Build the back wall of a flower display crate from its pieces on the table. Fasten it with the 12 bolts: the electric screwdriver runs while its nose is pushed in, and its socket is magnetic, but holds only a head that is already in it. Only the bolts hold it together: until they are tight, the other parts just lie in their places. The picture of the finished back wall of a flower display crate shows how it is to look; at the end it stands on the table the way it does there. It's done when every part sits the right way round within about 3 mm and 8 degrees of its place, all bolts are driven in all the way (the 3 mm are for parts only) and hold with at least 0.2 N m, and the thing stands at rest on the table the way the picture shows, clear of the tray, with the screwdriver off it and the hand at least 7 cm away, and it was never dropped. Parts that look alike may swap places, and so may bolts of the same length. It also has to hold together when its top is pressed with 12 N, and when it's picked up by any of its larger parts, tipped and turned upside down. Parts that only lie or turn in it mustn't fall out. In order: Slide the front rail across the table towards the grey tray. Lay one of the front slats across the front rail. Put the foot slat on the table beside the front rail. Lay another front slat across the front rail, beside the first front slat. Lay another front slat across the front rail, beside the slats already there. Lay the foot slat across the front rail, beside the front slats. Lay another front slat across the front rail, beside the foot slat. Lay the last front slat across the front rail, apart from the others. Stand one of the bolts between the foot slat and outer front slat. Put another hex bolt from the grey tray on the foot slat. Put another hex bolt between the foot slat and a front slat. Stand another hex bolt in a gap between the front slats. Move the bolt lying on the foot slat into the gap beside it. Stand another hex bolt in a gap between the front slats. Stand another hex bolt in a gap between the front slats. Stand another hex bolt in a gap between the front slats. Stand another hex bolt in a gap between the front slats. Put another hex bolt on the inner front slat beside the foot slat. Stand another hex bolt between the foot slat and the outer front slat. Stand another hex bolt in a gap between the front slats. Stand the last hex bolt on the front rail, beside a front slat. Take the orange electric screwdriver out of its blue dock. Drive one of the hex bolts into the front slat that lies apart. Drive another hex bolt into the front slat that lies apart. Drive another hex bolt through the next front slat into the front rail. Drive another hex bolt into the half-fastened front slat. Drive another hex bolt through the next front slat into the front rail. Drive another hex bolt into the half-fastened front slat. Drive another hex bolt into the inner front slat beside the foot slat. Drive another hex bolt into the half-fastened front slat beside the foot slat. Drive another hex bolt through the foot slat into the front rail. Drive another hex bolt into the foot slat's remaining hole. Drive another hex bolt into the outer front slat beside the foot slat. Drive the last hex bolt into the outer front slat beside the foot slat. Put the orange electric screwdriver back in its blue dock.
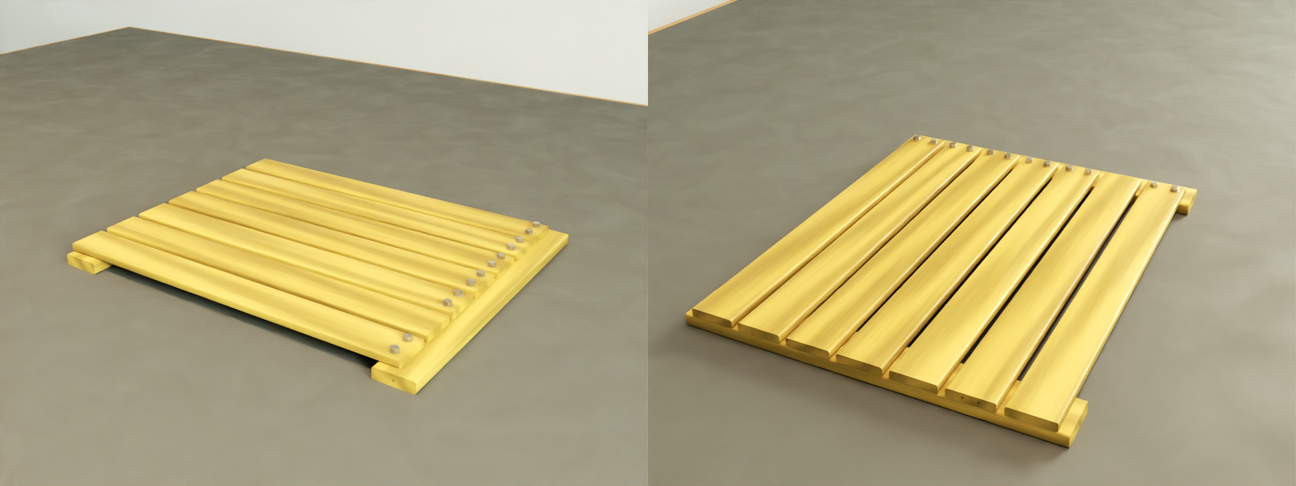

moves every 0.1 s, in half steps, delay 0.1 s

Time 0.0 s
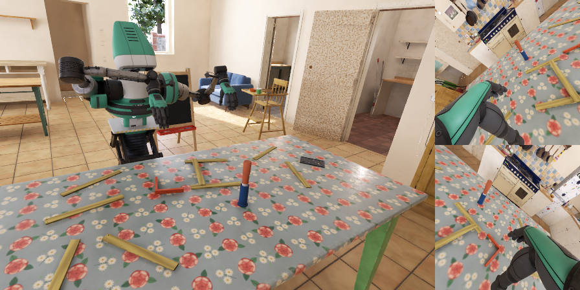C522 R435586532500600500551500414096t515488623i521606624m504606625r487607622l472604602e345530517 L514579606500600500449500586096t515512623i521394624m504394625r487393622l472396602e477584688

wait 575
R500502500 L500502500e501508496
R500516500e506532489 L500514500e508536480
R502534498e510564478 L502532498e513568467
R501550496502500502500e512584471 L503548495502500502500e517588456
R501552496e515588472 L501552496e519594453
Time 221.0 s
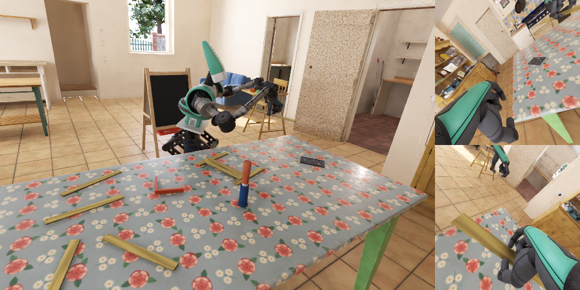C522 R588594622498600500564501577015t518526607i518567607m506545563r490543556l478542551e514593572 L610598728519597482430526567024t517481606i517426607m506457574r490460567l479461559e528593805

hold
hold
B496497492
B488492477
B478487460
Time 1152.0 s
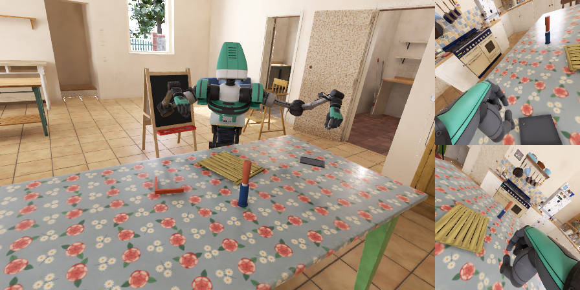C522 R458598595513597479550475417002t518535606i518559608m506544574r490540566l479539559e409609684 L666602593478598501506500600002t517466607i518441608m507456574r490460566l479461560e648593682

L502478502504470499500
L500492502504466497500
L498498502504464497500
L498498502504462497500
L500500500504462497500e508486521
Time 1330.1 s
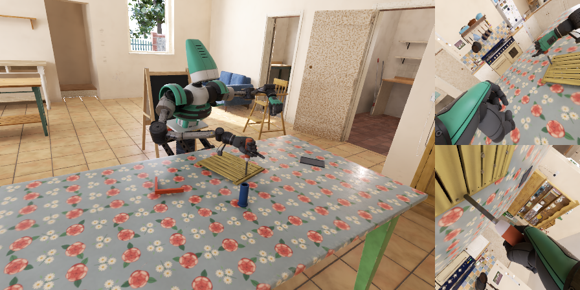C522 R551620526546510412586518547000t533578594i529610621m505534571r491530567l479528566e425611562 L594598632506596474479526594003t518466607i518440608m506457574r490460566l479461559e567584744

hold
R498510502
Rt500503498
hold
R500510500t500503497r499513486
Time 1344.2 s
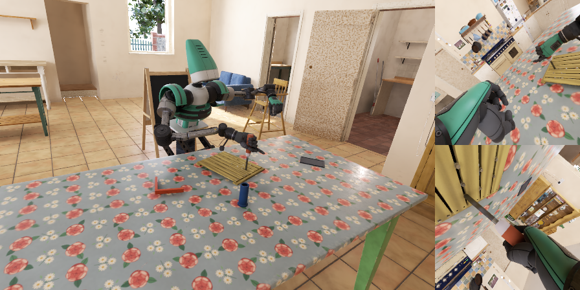C522 R555619543545506411585528545000t533578595i529610621m505534571r491530567l479528566e430616564 L594598632506596474479526594003t518466607i518440608m506457574r490460566l479461559e567584744

R500506500
R498500498
R495492497501500496500
R491482494507500492500r498513486
R487476486509500492500
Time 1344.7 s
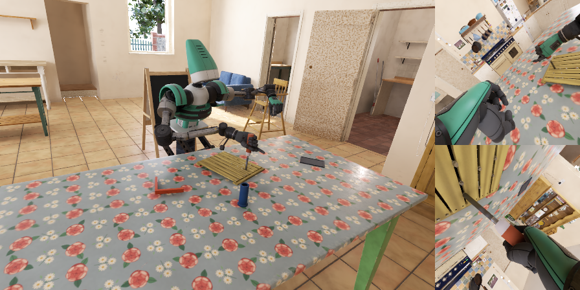C522 R555618543545506411585526545000t533578595i529610621m506534571r492530567l479528566e431615563 L594598631506596474479526594003t518466607i518440608m506457574r490460566l479461559e567585744

R486472481510500490500t499502498
R493480467509500492500
R500490453505500497500
R504496450m500510483
R504498462
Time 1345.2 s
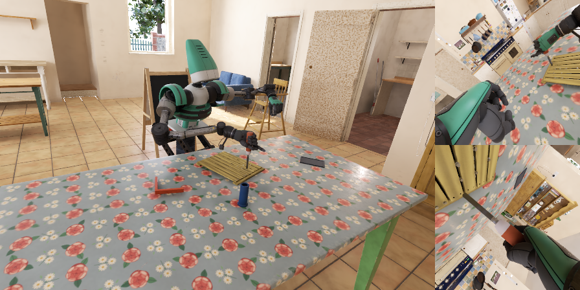C522 R553614534546509411587518546000t533578594i529610621m506534571r491529567l479528566e427613562 L594598631506596474479526594003t518466607i518440608m506457574r490460566l479461559e567584744

R502498479
R501498494r498514487
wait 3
Rm499510483l498512481
hold
hold
Rl499512481
hold
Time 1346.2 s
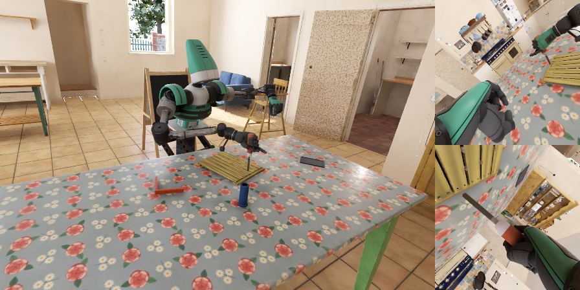C522 R554614530546509412587518547000t533578594i529610621m506534571r491530567l479528566e428612562 L594598631506596475479526594003t518466607i518440608m506457574r490460566l479461559e567584744

hold
Rm500510482
hold
hold
Rt500501498
Rm500510483
hold
hold
hold
Rt500502500m501510483
hold
hold
Rl499512481
Rt500502498l500513481
hold
Rm500510483l499512481
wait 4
R497498505502498500500
R492496512505498497500m500510483
R488496523509500494500t499502498
R484500532511502492500
R482504530509502494500
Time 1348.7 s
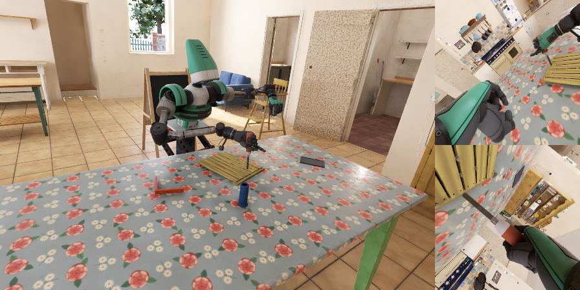C522 R552614533547511412587513548000t533578595i529610621m506534571r491530567l479528566e426612562 L594598631506596475479526594003t518466607i518440608m506457574r490460566l479461559e567584744

R486504523507500494500m499510483e484502503
R493502514505500497500
hold
Rl498512481
R498498500
hold
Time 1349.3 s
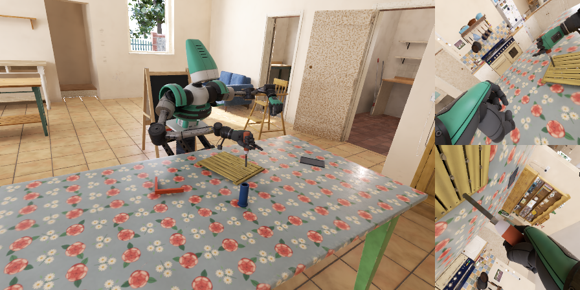C522 R550615537547513413587508548000t533578595i529610621m505534571r491530567l479528566e423614563 L594598631506597475479526594003t518466607i518440608m506457574r490460566l479461559e567584744

Rm500510483l499512481
hold
hold
hold
hold
Rm501510483
hold
hold
Rl500512481
Rl499512481
Rt500501498l499512481
hold
Rm500510483
hold
hold
hold
Rt500501500
hold
hold
Rt500502499m499510483
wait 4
R500500500
R500506500m500510482
R500512500
R500516500
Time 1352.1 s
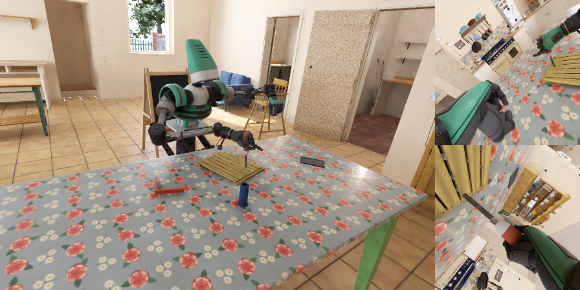C522 R550616537547513412587508548000t533578595i529610621m505534571r491530567l479528566e423614563 L594598631506596474479526594003t518466607i518440608m506457574r490460566l479461559e567584744

R500514500
R500512502m500510483
R500512502
R502512500
R502512500
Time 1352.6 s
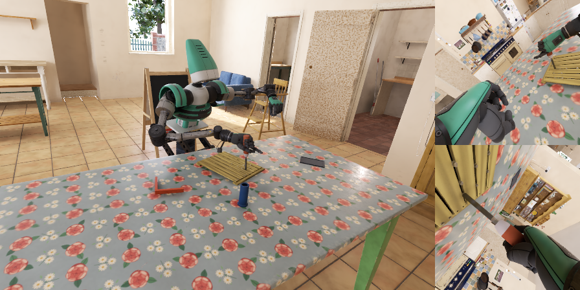C522 R550620537547513413587508548000t533578595i529610621m505534571r491530567l479528566e423616564 L594598631506596474479526594003t518466607i518440608m506457574r490460566l479461559e567584744

R502514500t499502498
R505512505496500503500m501510483
R511506512489500508500
R516504517486500513500t500502498
R518504519484502513500
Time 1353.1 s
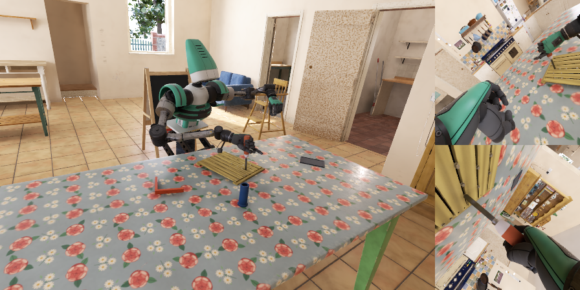C522 R551620538547512412587512548000t533578594i529610621m506534571r491530567l479528566e424616564 L594598632506596474479526594003t518466607i518440608m506457574r490460566l479461559e567584744

R518506519484502513500
R518506519484500513500
R513506514488500511500
Rm500510483
hold
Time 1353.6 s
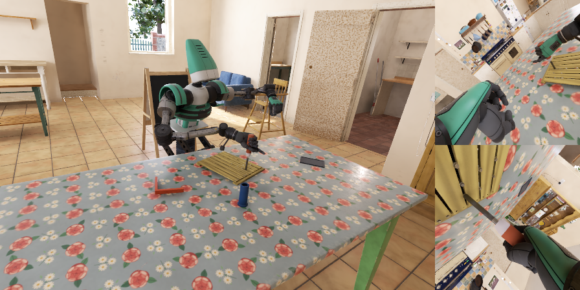C522 R555620543546507411585527546000t533578594i529610621m506534571r491530567l479528566e431615563 L594598632506596474479526594003t518466607i518440608m506457574r490460566l479461559e567584744

Rl498512481
hold
hold
Rl499512481
hold
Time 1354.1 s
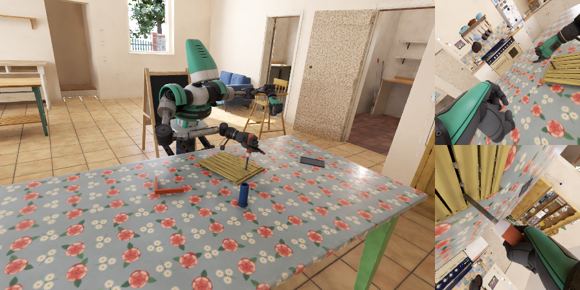C522 R555619543545507411585529545000t533578594i529610621m506534571r491530567l478528566e431615563 L594598632506596474479526594003t518466607i518440608m506457574r490460566l479461559e567584744

hold
hold
hold
hold
hold
hold
